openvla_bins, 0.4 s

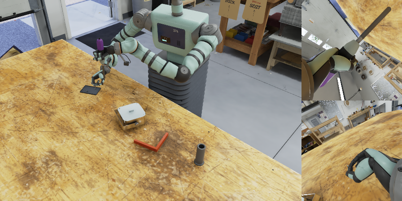R -309 -83 1614, 20 87 -44, -98 22 0, 0, tips 15 33 90, 16 43 91, 5 37 59. L -285 -212 1354, -70 50 -51, 71 38 -60, 0, tips 30 -54 86, 16 -30 60, 5 -29 59. Base. Camera 1026, 0 -79 -61

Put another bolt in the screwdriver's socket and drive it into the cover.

136 135 116 97 118 115 0 128 128 128 128 128 128 128 128 128 128 128 128 128 128 128 0 128 128 128 128 128 128 128 128 128 128 128 128
